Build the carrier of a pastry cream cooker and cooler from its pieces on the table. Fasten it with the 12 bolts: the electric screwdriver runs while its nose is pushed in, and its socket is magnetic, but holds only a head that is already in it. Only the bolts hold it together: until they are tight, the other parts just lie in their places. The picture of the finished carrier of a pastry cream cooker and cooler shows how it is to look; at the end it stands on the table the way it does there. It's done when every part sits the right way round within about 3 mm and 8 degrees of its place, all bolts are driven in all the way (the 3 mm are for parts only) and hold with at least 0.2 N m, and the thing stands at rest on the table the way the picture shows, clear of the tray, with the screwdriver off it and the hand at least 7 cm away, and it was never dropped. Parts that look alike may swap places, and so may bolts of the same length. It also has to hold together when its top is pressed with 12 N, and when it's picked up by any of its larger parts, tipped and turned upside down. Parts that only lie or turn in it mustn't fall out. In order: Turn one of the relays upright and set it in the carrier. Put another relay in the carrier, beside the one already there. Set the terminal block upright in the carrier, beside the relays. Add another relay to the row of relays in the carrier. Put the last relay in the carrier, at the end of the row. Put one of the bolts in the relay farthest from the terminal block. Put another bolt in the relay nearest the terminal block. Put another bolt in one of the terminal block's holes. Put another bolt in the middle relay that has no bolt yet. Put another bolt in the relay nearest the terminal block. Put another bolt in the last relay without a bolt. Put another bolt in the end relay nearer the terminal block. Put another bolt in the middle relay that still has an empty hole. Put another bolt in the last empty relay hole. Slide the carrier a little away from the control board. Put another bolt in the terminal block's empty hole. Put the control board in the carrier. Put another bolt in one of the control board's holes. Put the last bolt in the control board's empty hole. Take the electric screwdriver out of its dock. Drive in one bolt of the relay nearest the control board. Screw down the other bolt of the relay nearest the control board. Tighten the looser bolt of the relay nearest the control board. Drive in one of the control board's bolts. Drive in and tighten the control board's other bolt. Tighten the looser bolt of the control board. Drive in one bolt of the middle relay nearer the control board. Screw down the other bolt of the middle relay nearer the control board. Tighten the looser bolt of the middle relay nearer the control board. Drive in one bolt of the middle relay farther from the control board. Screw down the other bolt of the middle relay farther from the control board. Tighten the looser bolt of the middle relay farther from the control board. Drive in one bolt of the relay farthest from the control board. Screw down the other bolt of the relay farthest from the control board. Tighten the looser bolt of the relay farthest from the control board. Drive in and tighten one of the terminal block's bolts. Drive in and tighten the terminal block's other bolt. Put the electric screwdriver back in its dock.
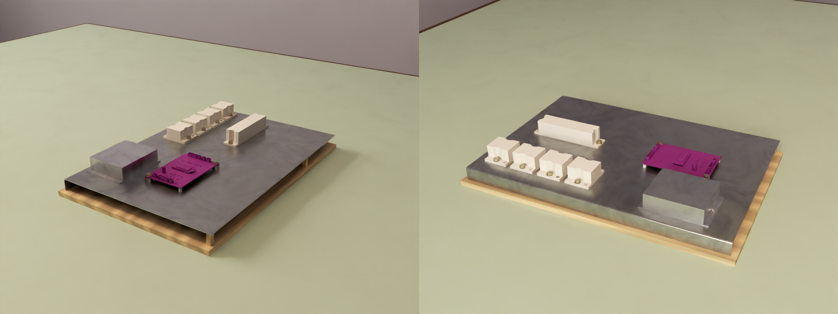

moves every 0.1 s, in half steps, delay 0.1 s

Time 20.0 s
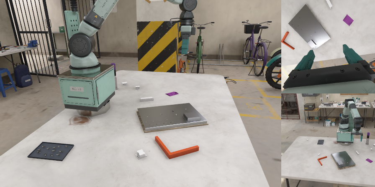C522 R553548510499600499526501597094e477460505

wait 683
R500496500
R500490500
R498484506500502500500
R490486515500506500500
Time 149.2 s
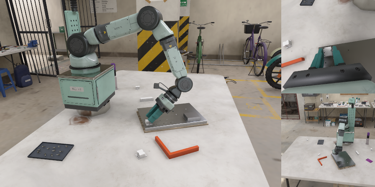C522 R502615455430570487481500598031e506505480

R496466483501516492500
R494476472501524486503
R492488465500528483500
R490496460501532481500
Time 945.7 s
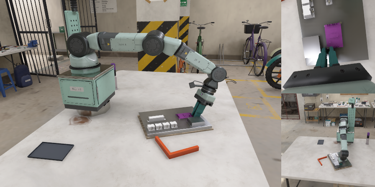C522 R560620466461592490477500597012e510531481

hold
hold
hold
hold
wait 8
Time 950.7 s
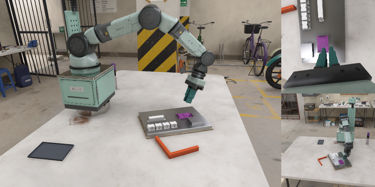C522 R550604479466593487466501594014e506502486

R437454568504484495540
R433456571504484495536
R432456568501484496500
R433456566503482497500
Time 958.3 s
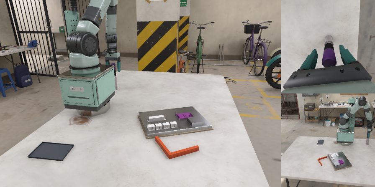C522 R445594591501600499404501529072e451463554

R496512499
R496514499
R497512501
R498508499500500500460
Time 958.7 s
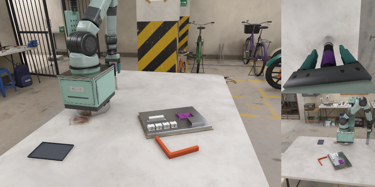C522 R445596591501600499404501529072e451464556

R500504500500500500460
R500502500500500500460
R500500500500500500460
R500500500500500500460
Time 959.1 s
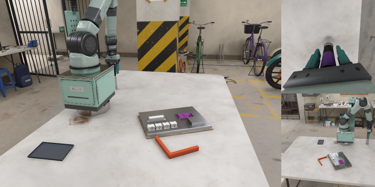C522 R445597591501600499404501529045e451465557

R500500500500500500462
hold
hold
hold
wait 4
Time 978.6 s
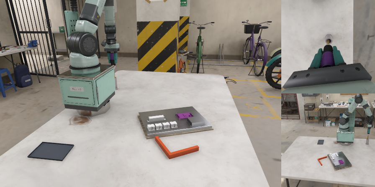C522 R445576590500600498404501529033e448454542

R529432460483500506500
R542446443477500508500
R553458426472500511500
R559468416470500512500
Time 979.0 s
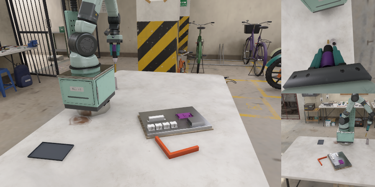C522 R452562580495599485404500529033e447449530

R561476410472500511500
R561480410477498508500
R562486408485498505500
R562490408493498502500
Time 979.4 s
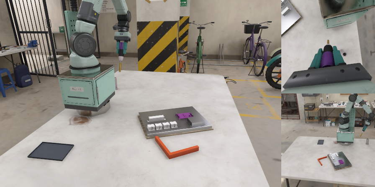C522 R465557561488594468404498529033e449448524

R562492408498496499500
R561494410503496497500
R559500409509496495500
R559502411513496494500
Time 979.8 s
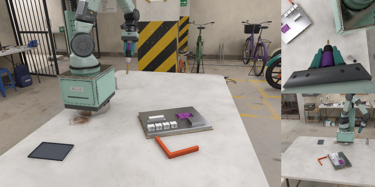C522 R478556542489594468404498526033e446445515

R559502411516496493500
R558504409518496492500
R556506408517496494500
R556510408515496495500
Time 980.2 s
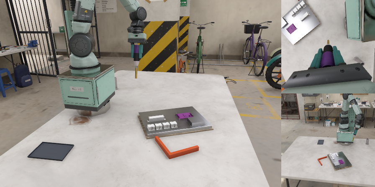C522 R490557523494598480403499523033e441443507

R553514409513498494500
R552518407513498494500
R550522406510500495500
R550524406509500495500
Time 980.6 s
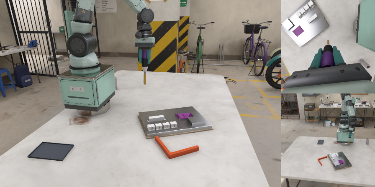C522 R502561500498600491402500522033e447445499

R552528411508502497500
R551532415507502498500
R550536412504502500500
R548538411503504499500
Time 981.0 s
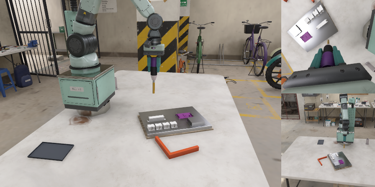C522 R511567484499600497403500522033e455448492

R549542410501504498500
R546542411501504498500
R546542411501504498500
R543542412500506500500
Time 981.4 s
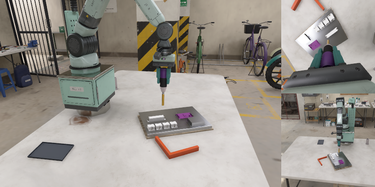C522 R522577464499600498403500525033e467456480

R539536423500504500500
R534530436501504498500
R528526451
R519520469500502500500
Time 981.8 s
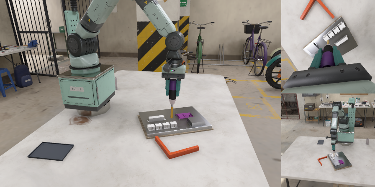C522 R529584449499600499404500528033e475467469

R511516483
R505508493
hold
R500500500
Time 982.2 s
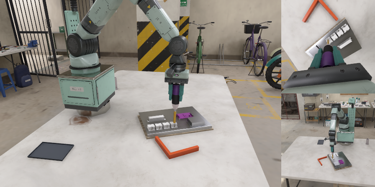C522 R532588445499600499404500529033e478471466

hold
hold
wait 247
R501500492
R500502483
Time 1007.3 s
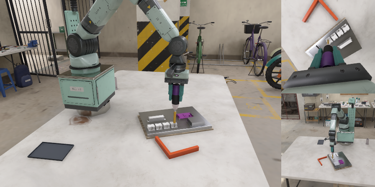C522 R531588445499600499404500529033e478471465

R499504487
R500504496
R502504501
R502504501
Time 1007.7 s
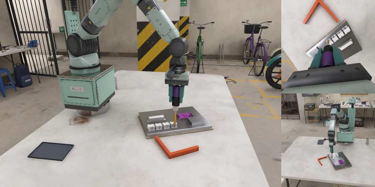C522 R531589443499600499404500529033e478472464

R502504501
R499502502
R499502502
R499502502
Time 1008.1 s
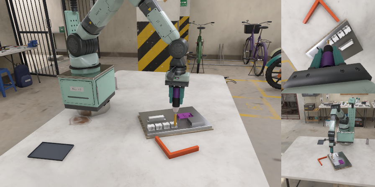C522 R532590443499600499404500529033e479473464

R500502500
R500502500
R500502500
R500504500
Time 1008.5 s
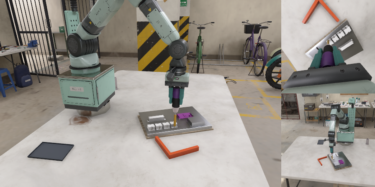C522 R532591443499600499404500529033e479473464

R499504502
R497504501
hold
hold
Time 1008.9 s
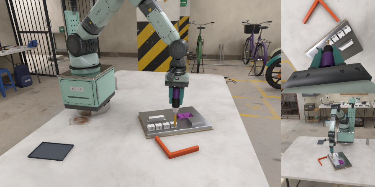C522 R532591444499600499404500529033e479473464

hold
hold
Re493504484
hold
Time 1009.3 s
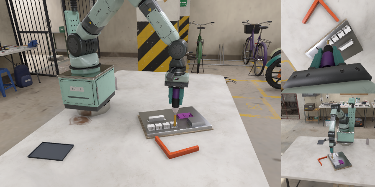C522 R531591443499600499404500529033e479473464

hold
hold
hold
R497502501
R496502500
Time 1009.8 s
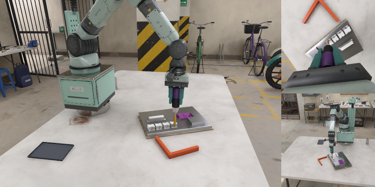C522 R531591443499600499404500529033e478473462

R494502500
R494502500
hold
R496502500
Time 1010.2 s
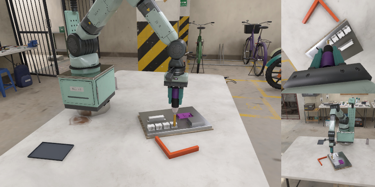C522 R531591443500600499404501529033e477473462

hold
hold
R499504502
R502504501
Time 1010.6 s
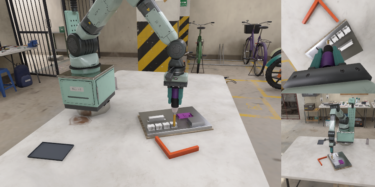C522 R531591443500600498404501529033e477472462

R504504501
hold
hold
hold
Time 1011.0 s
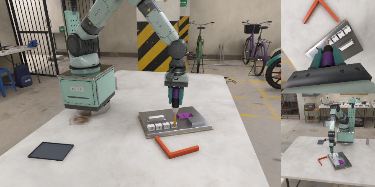C522 R531591443500600499404500529033e478473462

hold
hold
hold
hold
Re498506488
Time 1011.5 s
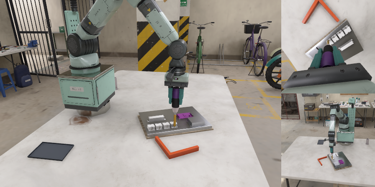C522 R531591443500600499404500529033e478473462

hold
hold
hold
R500500500
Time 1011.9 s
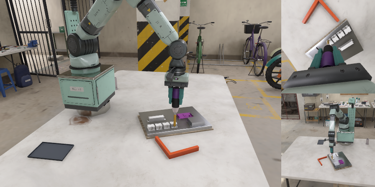C522 R531591443500600499404500529033e477473461

R500498500
R500490500
R500480500
R502474501
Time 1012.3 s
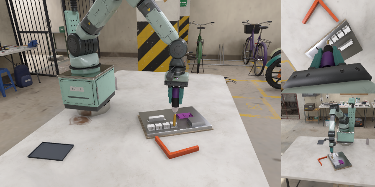C522 R531590443499600499404500529033e477473461

R502476501
R500482500
R500492500500504500500
R502496501500508500500
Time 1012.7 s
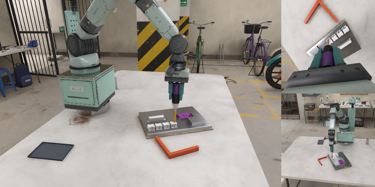C522 R531586444499600499404500529033e475471462

R502498501500510500500
R501498503501516498500
R503498503501522498500
R503498503502524501500
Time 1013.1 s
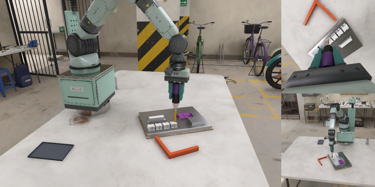C522 R532586444500600499408500539033e475470462

R501498503502524501500
R501498503500520500500
R501498503500516500500
R501498503500512500500
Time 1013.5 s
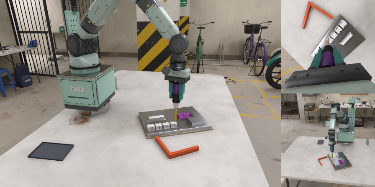C522 R532586445499600500415500553033e476470464

R500498500500508500500
hold
R500498500
hold
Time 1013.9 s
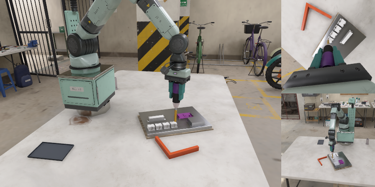C522 R532586445499600500418500557033e477470464

hold
Re495500491
hold
R500498500
hold
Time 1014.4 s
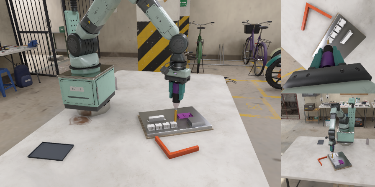C522 R532586445499600500418500557033e476470463

hold
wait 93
R500498500500498500500
R500498500500496500500
R500498500500492500500
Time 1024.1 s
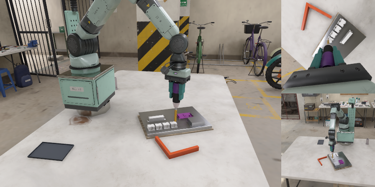C522 R532586445499600500417500556033e476470463

R500498500500486500500
R500498500500480500500
R498498499500472500500
R498498499500468500500
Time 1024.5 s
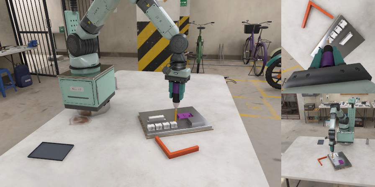C522 R532585445499600500412500548033e476471463

R497500501500468500500
R499500502500474500500
R500498500500478500500
R500498500500484500500
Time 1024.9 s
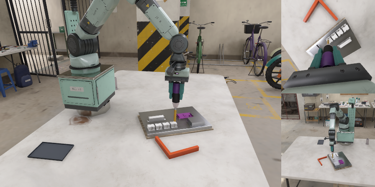C522 R532586445499600500404500527033e475471461

R500498500500490500500
R500498500500494500500
R500498500
hold
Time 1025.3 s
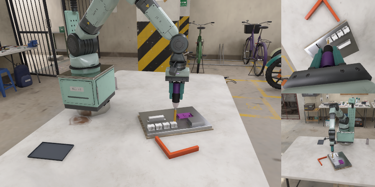C522 R532585445499600499402499518033e474471460

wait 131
R499498502
R498498506500496500500
R498498510500492500500
R497498514500490500500
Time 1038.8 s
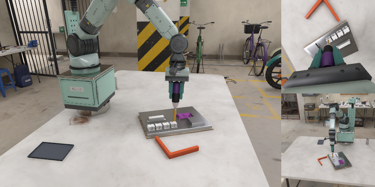C522 R531585446499600499401499516033e474471460

R496498520500486500500
R495498524500482500500
R496498522500482500500
R495498519500486500500
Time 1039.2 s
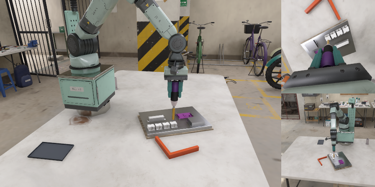C522 R531586450499600499400499505033e474470461

R497498514500492500500
R499498508502494501500
hold
hold
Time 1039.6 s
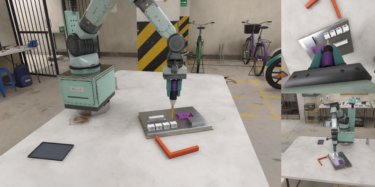C522 R530585452499600500400499499033e473469462

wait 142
R500502496
R499508491
R499512491
R500512496
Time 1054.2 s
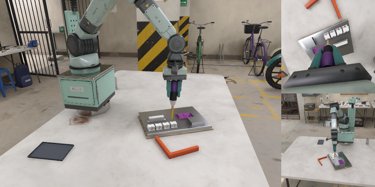C522 R530586452499600500400499499033e474470461

R500508500
R500506500
R500504500
R500504500
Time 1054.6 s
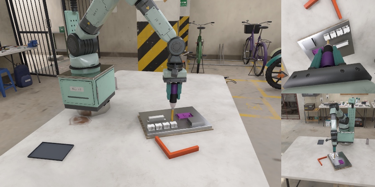C522 R530589451499600500400499499033e474471460

R500504500
R501502498
R503502499
hold
